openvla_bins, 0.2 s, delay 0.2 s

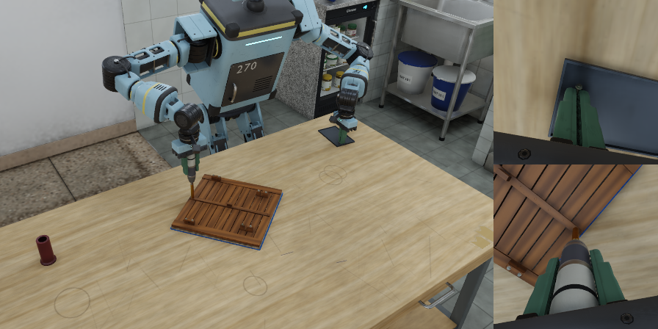R -194 15 1713, -2 83 56, -82 31 -48, 31. L 415 -106 2146, -2 82 57, -46 -51 72, 2. Base. Camera 1143, 3 -82 -57

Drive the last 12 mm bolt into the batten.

128 125 126 128 128 128 3 128 128 128 128 128 128 0 128 128 128
